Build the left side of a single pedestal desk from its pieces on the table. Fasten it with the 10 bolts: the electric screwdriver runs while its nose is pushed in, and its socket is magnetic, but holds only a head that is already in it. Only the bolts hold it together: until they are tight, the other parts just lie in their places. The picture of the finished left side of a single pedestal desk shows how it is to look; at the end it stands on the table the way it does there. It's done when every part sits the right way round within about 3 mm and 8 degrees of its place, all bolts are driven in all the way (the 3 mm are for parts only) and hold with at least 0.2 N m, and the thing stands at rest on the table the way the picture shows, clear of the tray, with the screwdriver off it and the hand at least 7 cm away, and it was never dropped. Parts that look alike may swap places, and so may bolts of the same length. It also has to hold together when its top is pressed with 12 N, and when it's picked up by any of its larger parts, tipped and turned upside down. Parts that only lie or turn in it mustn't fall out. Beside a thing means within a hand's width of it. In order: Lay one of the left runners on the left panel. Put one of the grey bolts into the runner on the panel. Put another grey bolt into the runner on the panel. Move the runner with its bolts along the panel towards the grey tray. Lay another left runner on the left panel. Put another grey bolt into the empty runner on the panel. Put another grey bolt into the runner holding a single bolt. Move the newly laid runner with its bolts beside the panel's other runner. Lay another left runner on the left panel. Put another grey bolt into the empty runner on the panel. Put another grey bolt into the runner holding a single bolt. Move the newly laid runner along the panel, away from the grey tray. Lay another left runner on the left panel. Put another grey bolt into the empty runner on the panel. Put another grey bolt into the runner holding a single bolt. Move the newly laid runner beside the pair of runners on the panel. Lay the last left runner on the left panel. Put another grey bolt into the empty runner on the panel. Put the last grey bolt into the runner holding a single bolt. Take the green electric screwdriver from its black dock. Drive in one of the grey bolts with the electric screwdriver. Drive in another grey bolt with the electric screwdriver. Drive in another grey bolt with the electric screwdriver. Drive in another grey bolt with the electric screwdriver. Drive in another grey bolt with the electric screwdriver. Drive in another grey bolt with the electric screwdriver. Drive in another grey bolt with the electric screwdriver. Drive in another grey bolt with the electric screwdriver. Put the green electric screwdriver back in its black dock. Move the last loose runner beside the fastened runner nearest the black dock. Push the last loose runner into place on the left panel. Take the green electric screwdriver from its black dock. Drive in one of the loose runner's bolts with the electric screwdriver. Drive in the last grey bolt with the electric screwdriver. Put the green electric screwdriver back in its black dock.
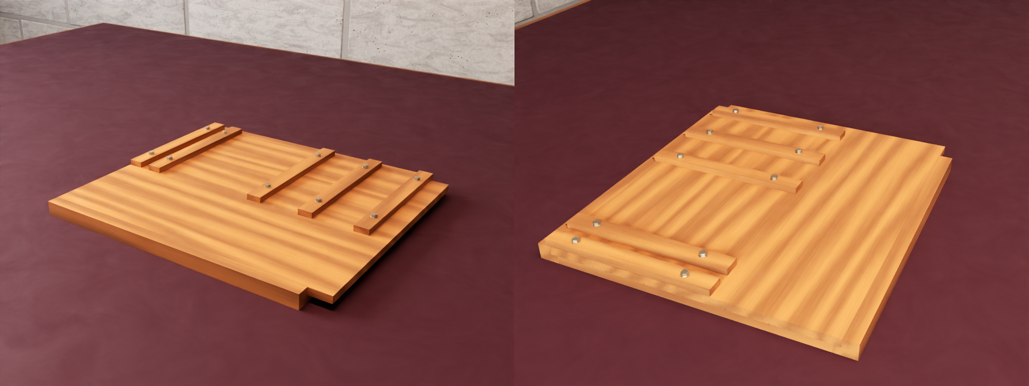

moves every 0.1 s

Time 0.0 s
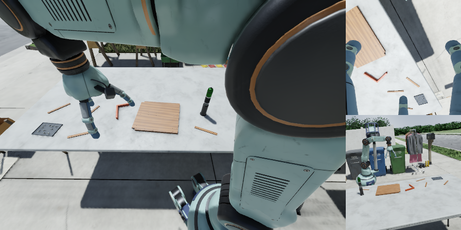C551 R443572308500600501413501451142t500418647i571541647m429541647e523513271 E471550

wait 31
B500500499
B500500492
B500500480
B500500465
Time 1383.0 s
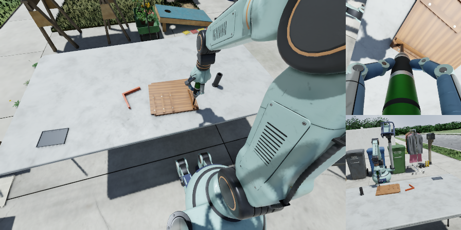C562 R529622351501600501477499597027t500476646i517510645m481511646e541512279 E486562

hold
R500519499
R500520499
R500521500
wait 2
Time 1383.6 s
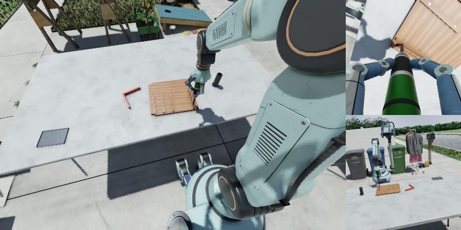C562 R529622351500600501477499597027t500476645i517510645m482510646e541512279 E486562

hold
hold
hold
hold
hold
hold
R499521499
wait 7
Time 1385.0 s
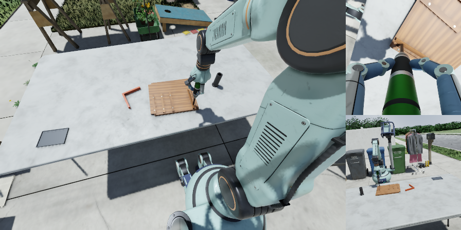C562 R529622351501600501477499597027t500476645i517510645m481510646e541512279 E486562

hold
hold
hold
hold
hold
hold
R500522500
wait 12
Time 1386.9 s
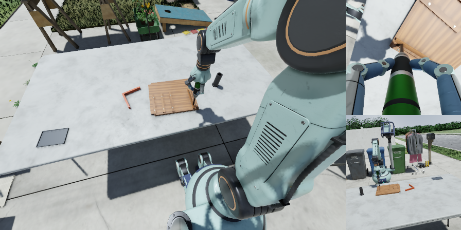C562 R529622351500600501477499597027t500476645i517510645m481510646e541513279 E486562

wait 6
R500518500
R500513500
R500507502499500501500
R501501504498500502500
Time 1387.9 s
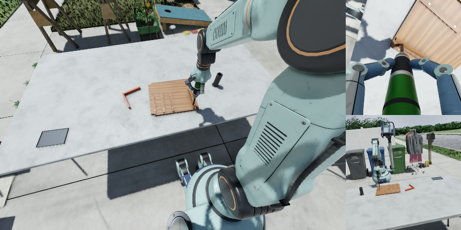C562 R529622351500600500477500597027t500476646i517510645m481510646e541512279 E486562

R505499507496500504500
R510499510494500508500
R513501512493499510500
R513503513492499510500
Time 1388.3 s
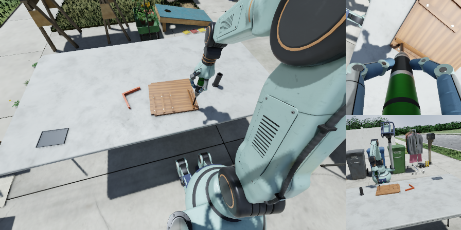C562 R533621354491599491477507597027t500476646i517510645m482511646e543515285 E486562

R513504513491500510500
R513505513491500510500
R512505512492500510500
R511505511492500510500
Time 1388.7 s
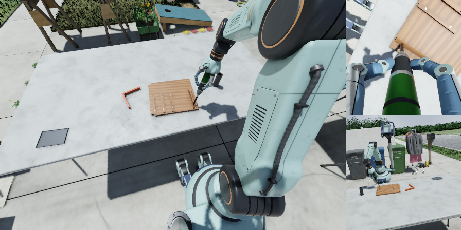C562 R538623359476594477475517595027t500476646i517510645m482511646e547523297 E486562

R508501508495500507500
R504496504498500503500
R498491497502500499500
R493489492506500494500
